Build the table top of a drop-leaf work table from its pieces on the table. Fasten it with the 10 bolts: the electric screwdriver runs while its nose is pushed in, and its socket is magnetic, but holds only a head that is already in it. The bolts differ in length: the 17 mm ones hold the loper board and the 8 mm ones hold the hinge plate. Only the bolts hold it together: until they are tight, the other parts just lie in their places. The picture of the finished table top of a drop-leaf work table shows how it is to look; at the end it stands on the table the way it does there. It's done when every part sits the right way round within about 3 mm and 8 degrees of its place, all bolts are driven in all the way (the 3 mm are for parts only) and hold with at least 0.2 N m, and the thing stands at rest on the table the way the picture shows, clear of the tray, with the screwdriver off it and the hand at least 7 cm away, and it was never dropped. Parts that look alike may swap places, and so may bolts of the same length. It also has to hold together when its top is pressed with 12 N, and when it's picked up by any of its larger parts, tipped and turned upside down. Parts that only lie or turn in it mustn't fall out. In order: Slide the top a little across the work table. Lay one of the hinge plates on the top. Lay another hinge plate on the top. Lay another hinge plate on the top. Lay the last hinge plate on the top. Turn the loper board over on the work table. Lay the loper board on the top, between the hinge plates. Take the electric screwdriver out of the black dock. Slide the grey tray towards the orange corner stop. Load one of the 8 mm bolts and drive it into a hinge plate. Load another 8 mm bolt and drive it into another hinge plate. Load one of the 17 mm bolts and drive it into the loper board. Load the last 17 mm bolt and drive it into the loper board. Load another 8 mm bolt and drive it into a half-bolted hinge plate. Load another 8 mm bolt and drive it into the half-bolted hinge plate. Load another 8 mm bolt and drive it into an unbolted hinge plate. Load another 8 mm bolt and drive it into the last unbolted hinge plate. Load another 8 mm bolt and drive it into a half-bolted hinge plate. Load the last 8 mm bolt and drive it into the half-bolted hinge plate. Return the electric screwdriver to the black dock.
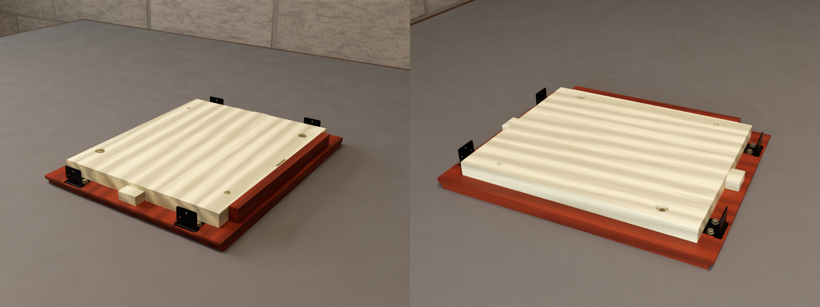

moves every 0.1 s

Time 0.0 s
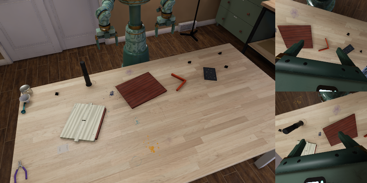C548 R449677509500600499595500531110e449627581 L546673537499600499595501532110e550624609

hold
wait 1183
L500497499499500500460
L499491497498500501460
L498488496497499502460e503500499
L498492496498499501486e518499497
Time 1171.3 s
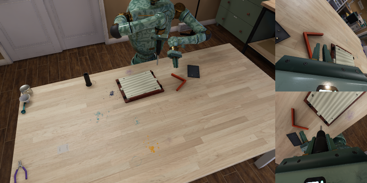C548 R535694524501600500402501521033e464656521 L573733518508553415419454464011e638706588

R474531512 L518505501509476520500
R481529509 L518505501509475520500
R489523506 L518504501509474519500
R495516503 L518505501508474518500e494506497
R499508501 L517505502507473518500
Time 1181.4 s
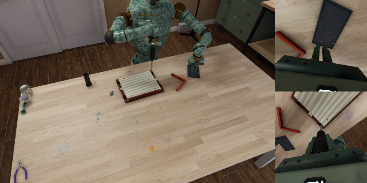C548 R527710528501600501402501520033e455667520 L609746522499600500600501494011e639702586

hold
hold
hold
hold
hold
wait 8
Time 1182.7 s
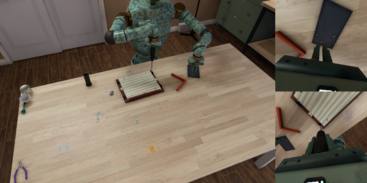C548 R527710528501600501402501520033e455667520 L609746522499600500600501494011e639702586

hold
hold
hold
hold
hold
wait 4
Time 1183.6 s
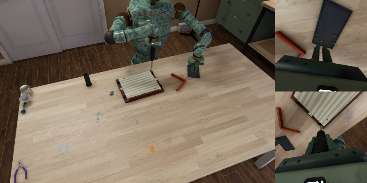C548 R527710528501600501402501520033e455667520 L609746522499600500600501494011e639702586

hold
hold
hold
hold
hold
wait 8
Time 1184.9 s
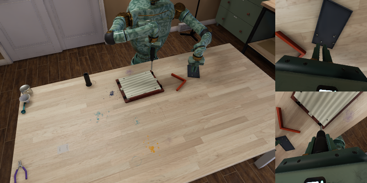C548 R527710528501600501402501520033e455667520 L609746522499600500600501494011e639702586

hold
hold
hold
hold
hold
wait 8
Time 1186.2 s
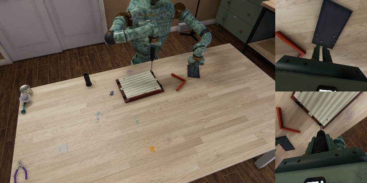C548 R527710528501600501402501520033e455667520 L609746522499600500600501494011e639702586

hold
hold
hold
hold
hold
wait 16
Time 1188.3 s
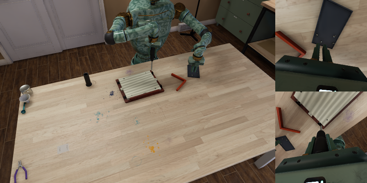C548 R527710528501600501402501520033e455667520 L609746522499600500600501494011e639702586

hold
hold
hold
hold
hold
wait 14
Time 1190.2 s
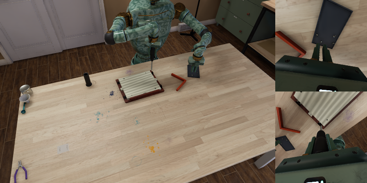C548 R527710528501600501402501520033e455667520 L609746522499600500600501494011e639702586

hold
hold
hold
hold
hold
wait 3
